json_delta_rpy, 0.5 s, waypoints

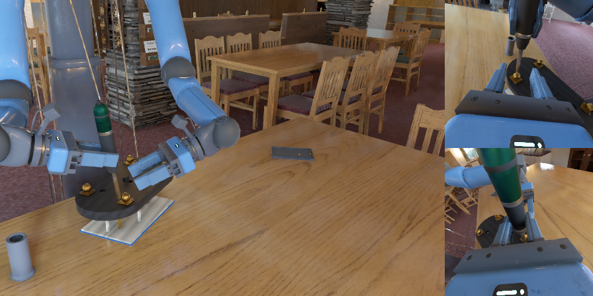R 528 -133 227, 10 95 -28, 99 -13 -9, 30. L 532 -72 164, -21 -91 -37, -98 20 6, 50. Base. Camera 1291 -403 573, -74 55 -38, 58 81 3

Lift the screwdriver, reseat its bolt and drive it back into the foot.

{"right": {"position": {"x": -0.4, "y": -1.4, "z": 12.0}, "rotation": {"roll": 0.1, "pitch": 0.0, "yaw": 0.0}, "grip": 0.00}, "left": {"position": {"x": -0.2, "y": 0.1, "z": 0.2}, "rotation": {"roll": -0.1, "pitch": 0.1, "yaw": -0.1}}}
